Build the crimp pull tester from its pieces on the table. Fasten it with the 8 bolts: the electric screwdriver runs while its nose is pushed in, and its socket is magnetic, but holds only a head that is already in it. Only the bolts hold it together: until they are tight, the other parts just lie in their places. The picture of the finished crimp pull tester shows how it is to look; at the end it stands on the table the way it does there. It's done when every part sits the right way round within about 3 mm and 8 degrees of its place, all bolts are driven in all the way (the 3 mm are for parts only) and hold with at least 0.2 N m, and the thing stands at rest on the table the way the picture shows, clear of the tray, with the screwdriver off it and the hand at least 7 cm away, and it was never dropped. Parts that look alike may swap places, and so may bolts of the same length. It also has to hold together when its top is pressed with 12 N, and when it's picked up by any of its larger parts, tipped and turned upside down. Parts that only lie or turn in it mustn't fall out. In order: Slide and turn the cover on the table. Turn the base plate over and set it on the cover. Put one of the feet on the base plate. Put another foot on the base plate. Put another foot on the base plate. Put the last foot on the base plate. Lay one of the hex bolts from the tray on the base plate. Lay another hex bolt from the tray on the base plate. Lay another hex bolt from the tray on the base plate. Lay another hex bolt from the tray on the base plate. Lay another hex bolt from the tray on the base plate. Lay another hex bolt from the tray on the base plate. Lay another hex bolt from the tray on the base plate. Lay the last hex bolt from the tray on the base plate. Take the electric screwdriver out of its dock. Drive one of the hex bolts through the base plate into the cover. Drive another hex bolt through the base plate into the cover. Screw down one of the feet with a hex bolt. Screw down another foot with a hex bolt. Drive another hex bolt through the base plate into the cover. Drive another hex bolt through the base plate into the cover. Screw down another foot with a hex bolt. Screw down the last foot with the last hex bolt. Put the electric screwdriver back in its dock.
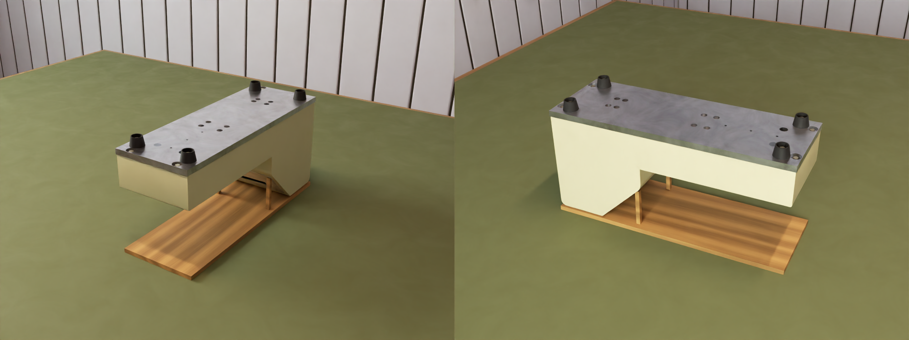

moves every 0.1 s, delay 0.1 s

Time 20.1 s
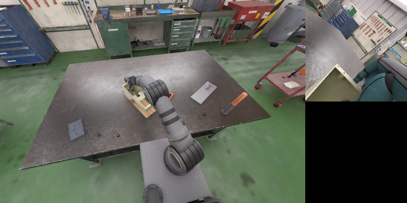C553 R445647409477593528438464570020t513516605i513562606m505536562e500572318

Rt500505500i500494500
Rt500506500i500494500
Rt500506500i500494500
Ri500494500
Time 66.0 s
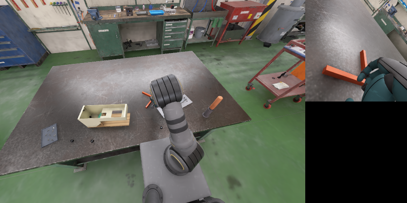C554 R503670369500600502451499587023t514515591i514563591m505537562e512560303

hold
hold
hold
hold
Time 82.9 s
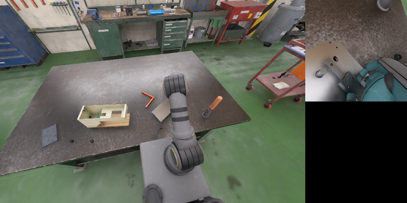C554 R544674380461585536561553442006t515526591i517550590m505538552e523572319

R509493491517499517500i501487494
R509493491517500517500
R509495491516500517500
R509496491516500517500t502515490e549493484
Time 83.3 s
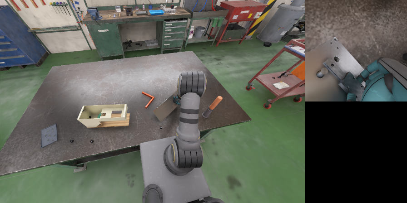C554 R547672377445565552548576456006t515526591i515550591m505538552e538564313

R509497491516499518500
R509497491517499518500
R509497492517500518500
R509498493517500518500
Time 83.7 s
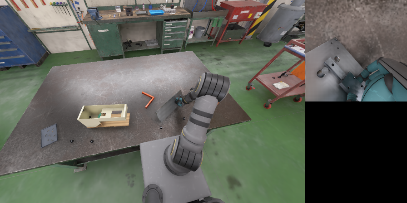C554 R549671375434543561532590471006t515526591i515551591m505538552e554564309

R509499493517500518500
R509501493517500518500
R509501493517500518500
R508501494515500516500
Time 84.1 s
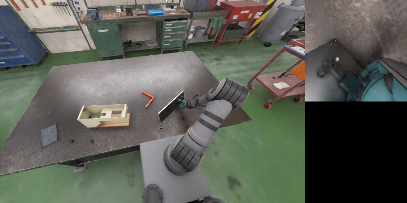C554 R552670373428521567516598486006t515527590i515551591m505538552e565567306

R507501495512500513500i503486492
R504500497508500508500i503485492
Rt502513493i503485491
hold
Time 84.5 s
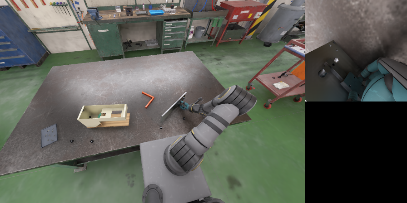C553 R550668373427502569502600499005t515528589i515552592m505538552e571571305

Rt502512494
hold
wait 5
Ri502484491
hold
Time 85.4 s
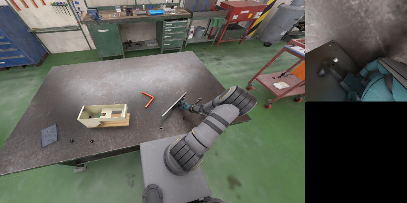C554 R554670371427502568502600499005t515527589i517552592m505538552e575574304

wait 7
Rt501512494
hold
Ri503484490
hold
hold
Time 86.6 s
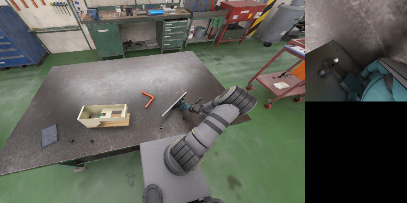C553 R550668373427502568502600499005t515527589i516552591m505538552e572572305

hold
hold
Ri501485491
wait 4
Rt501512495
hold
hold
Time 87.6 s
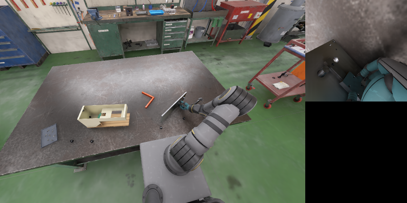C554 R554670371427502568502600499005t515527589i516552591m505538552e575574304

hold
hold
Rt501511495i502486492
R500499500t500508497i501489494
Rt500505498i501491495
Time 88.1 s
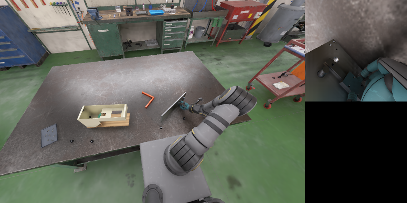C554 R554670371427502568502600499006t514527590i515552591m505538552e575574304

Rt500504498i501492496
Rt500503499i501493497
Rt500503499i501494498
R499500500t500502499i501496499
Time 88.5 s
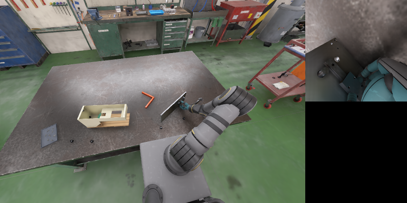C553 R551668373427502569502600499007t514525591i515551591m505538552e572572305

Rt500501499i500499499
Rt500500499i500501500
Rt500499500
R500500500
Rt500499500i500501500
Rt499497500i499503500
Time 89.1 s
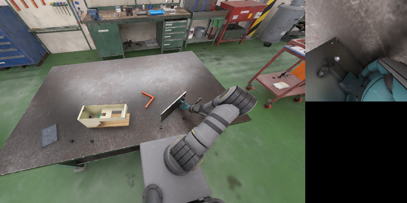C554 R553670371427502568502600500009t514524591i515553591m505538552e575574304

hold
Rt499497499
R500500500t500500499m500499504
Rm500499505
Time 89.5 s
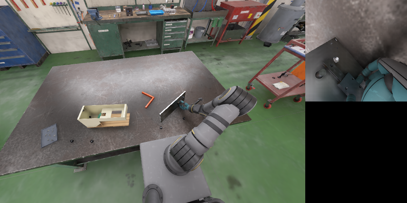C554 R554670371427501568502600500014t514521591i514556591m505538552e575574304

hold
Ri500501500m500500505
Rm500500505
hold
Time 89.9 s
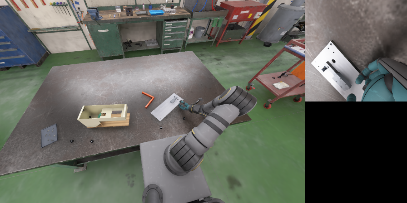C554 R554670371427502568502600500012t514521590i514556591m505537558e575574304

Rm500500503
hold
Rt500498501i499502501
hold
R501499500t500497500i499503500
R501499499t500498500
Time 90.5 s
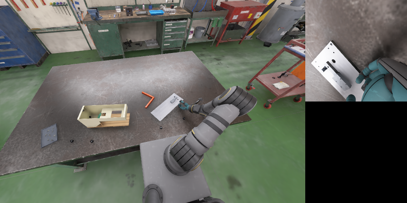C554 R554670371427502568502600500015t514520591i514559592m505537562e575574304

R502499499t500498500i500502500
R502500498
R504500497i500501500
R505500495
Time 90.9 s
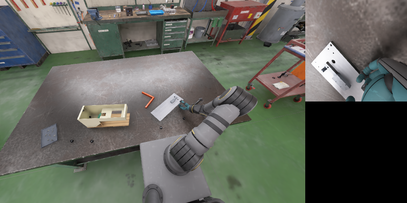C554 R554670371427502568502600500018t514518591i514561592m505537562e575574304

R508499493
R511498490
R513496488
R513496487
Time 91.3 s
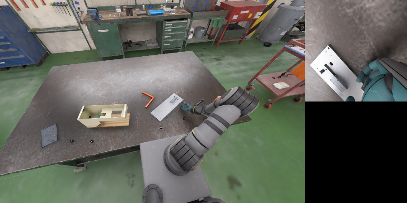C554 R557670368427502568502600500019t514518591i514561591m505537562e576574303

R510496489500500501500
hold
hold
hold
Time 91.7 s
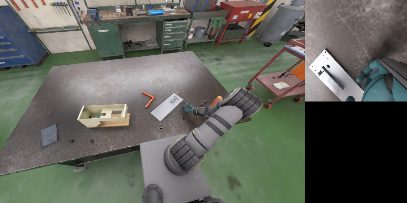C554 R560669365427501568501600500019t514518591i514561591m505537562e576573301

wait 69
R500500500499500499500
R498499502496500496500
R496499505492500492500
R493499507487500488500
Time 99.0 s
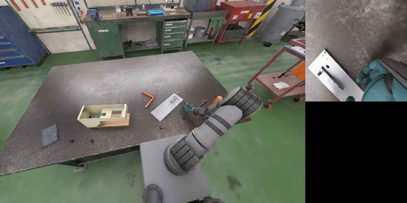C553 R557666367427504569503600498019t514518591i514561591m505537562e572570302

R492498509484500485500t500499500i500501500
R491498510483501483500
R491498510483501482500
R490498510483501482500
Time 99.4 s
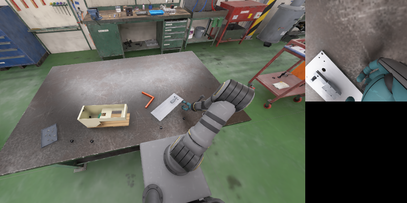C554 R557669368430527566519596481020t513517591i514562592m505537562e566566303

R490498510483500482500
R489497511483500482500
R489497511483500483500
R489497512483501483500
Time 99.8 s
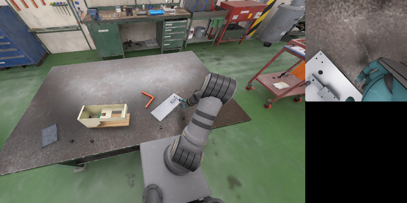C554 R554670370438553558538585463020t513517591i514562592m505537562e553562307

R489498511482501482500t500499500i500501500
R490499511482501482500
R490499510482501482500
R490499511482501482500
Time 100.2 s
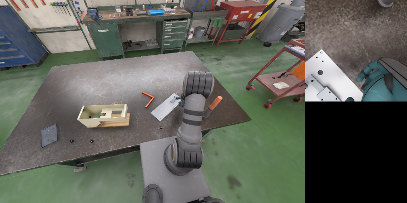C554 R551670374450574546552567448021t513516591i514563592m505537562e539562312

R490499511483501482500
R490500511483501482500
R490500511483500482500
R489500511482500482500
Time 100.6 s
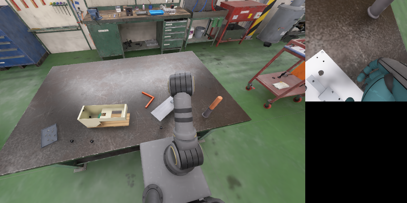C554 R549670376467590530563544436022t513516591i514563592m505537562e527568317

R489499512482500482500t500499500
R489500511483501482500
R489500511483501483500
R491500509485500485500
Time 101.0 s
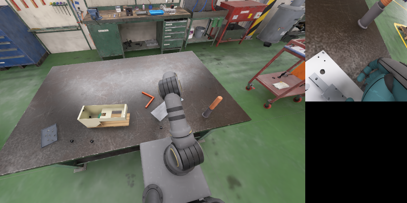C554 R545671380489599509569514429022t514515591i514563592m505537562e518582325

R492500507488500488500
R495500504493500492500
hold
R500500501499500499500
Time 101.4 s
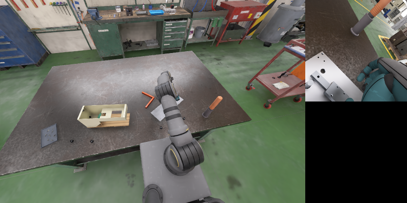C554 R544671381500600498570498429022t514515591i514563592m505537562e516591328

hold
hold
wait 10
R500503500
R500510501
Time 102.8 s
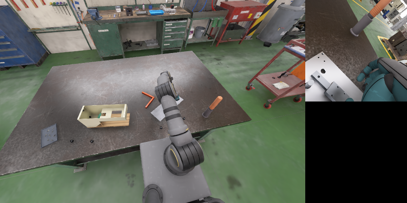C554 R544671381500600498570498429022t514515591i514563592m505537562e516591328

R499517501
R499522502500499500500
R499523501
R499521501
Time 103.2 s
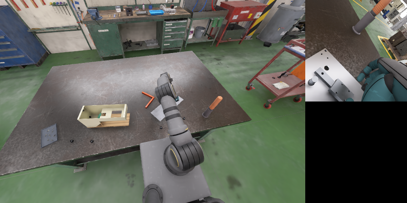C554 R543675382500600498570498429022t514515591i514563592m505537562e516594329

R500516500
R500509500
hold
hold
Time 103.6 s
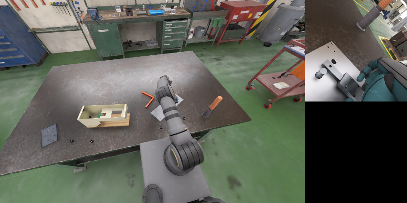C554 R543681382500600498571498429022t514515591i514563592m505537562e516598330

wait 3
R500500500
R500501500
R500502500
R500503500
R501503500
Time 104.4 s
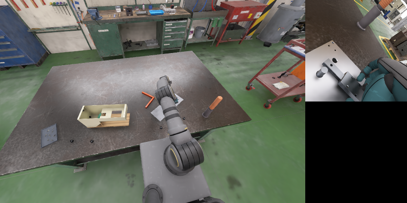C554 R543682382500600498571498429022t514515591i514563592m505537562e516598330

R500503500
hold
R500502500
R501503500
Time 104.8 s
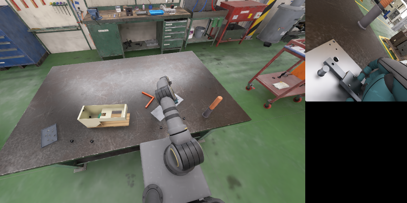C554 R543683382500600498571498429023t514515591i514563591m505537562e516599330

Ri500501500
R500500500i499501500
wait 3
Ri500501501
hold
R501500500t500502500i500499501
Rt500505500i500495501
Ri500495500
Ri501495500
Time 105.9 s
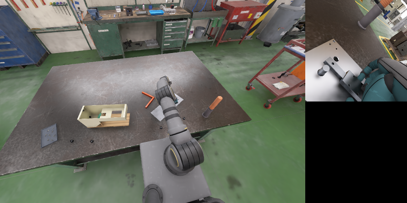C554 R543683382500600498571498429019t514517591i514561592m505537562e516599330

Rt500502500
Rt500499499i500498499
Rt501506498i501492497m500500498
Rt501512495i502487494m500500497
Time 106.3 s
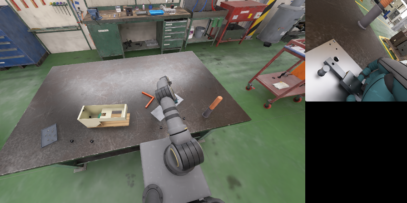C554 R543683382500600498571498429014t514520590i514557591m505537562e516599330

R500501500t501511497i502488496
Rt501510497i502489495m500500497
R500501501t501511496i502487494m500500497
Rt502513495i503485493
R500502501m500500497
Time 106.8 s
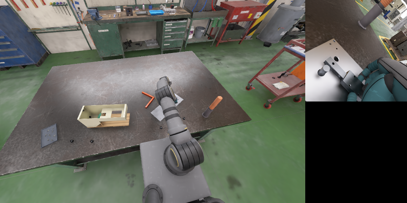C554 R543683382500600498571498429009t514524589i515555590m505537558e516599330

hold
Rm500500498
R501501501m500500498
Rm500500498
hold
Rm500501499
Rm500501499
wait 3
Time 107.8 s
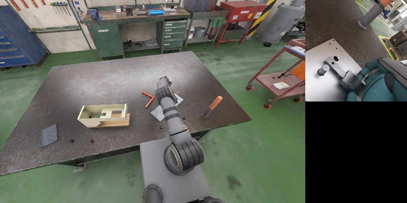C554 R543683382500600498570498429010t515524589i516555590m505538553e516599331

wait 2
R501499501
R501496501
R501494501
R501492501501499501500
R502491499505500505500t501513494i501486493
R504488497510500509500
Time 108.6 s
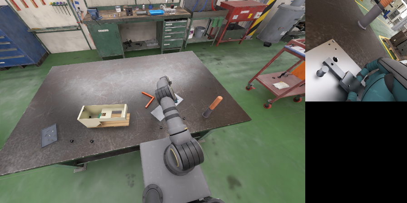C554 R543682382500600498571499429006t515526589i517551590m505538553e516597330

R505488495514500512500t501514493
R505484494517499514500
R504484494518499516500i501487493
R505485493518499517500
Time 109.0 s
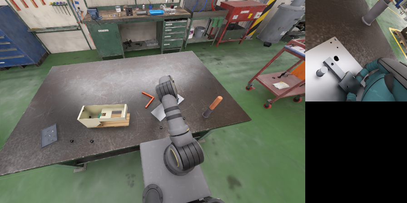C554 R544679381489599511570516430006t515526591i517551590m505538553e517587327

R506488493517500517500
R507490493517500517500t502515491
R507491492517500518500
R508491492517500518500
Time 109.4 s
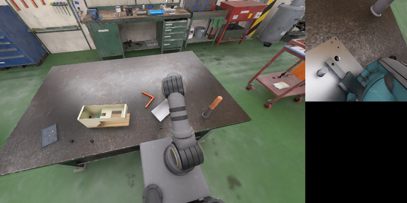C554 R545675380468589532564545437006t514526591i515551590m505538553e525571319

R509491491517500518500
R509492492517500517500
R509493492518500517500
R509494491518500517500
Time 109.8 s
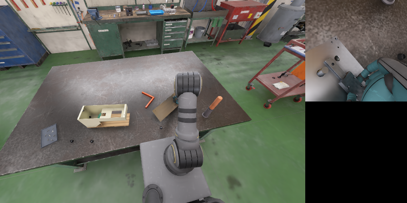C554 R546673378453576546554565447006t515526591i515551590m505538553e534566315

R509495491518500518500
R509496491517499518500
R509497491517499518500i502487494
R509497491517499518500
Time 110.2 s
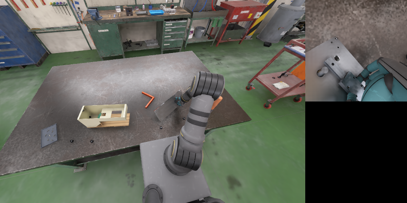C554 R549671375439552560538585464006t515526591i515551590m505538553e552563309

R509498491518500518500t501515491
R510499492518500518500
R510500493518500518500
R510501493518500517500
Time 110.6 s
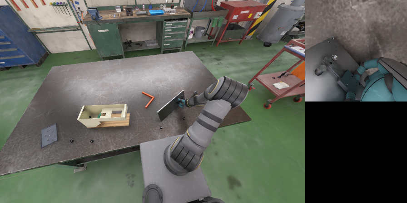C554 R551670373432531567522595478006t516526591i521551591m505538553e564565305

R508501494516500515500
R507501496513500512500
R504500498509500508500
Rt500514491i496486492
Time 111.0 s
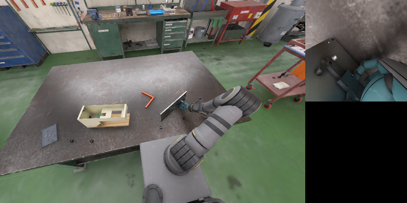C553 R550667372429507570504600495005t516527590i521551592m505538553e572570302

hold
hold
Rt501514492
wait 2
Ri497486491
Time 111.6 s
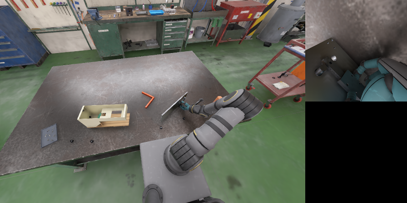C554 R554669371429501570501600499005t516527590i521551592m505538553e578575300

hold
hold
Rt503513493i503486492
hold
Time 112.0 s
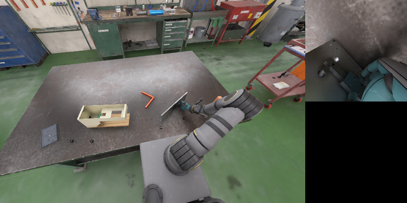C553 R551667372429501570501600500005t515527589i515552591m505538553e575572301

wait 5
Ri503485492
hold
Rt502513494
hold
hold
hold
hold
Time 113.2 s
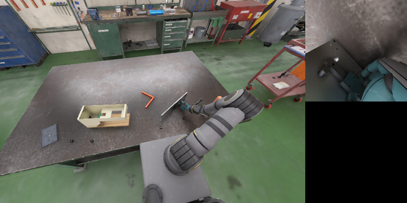C553 R551667372429501570501600500005t514527589i515552591m505538553e575572301

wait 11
R499499500
R499500500
hold
R499501500
hold
R500501500
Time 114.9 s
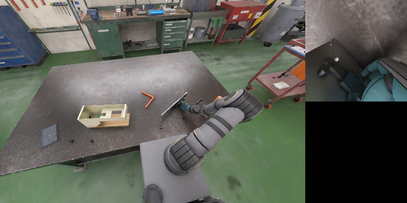C553 R551668372429501570501600500005t514527589i515552591m505538553e575573302

R500501500
hold
R500498500
hold
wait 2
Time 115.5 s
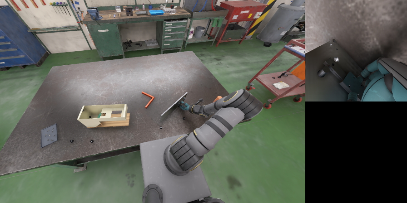C554 R554670371429501570501600500006t514527590i515552591m505538553e578575300

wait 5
Ri503485491
hold
Rt502513494i503486492
R500499500t502509496i502489494
R500499499t502506498i502491496
Rt501504498i501493496
R501499499t501503499i501493497
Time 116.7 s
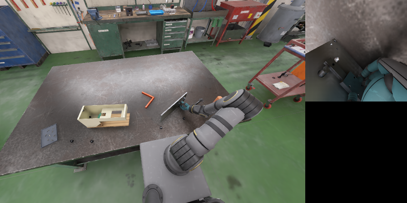C554 R554670371429501570501600500006t514526590i515552591m505538553e578575300

Rt501503499i501494498
R501501499t501502499i501495498
Rt500501499i500498499
R500500500t500500499i499500500
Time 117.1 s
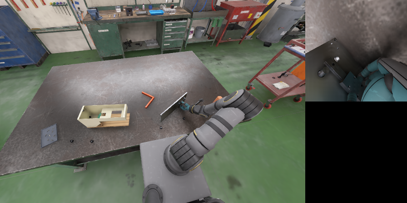C554 R555670370429501570501600500007t514525590i515552591m505538553e579575300

Ri500501500
hold
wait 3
Rt500500501i500499499
hold
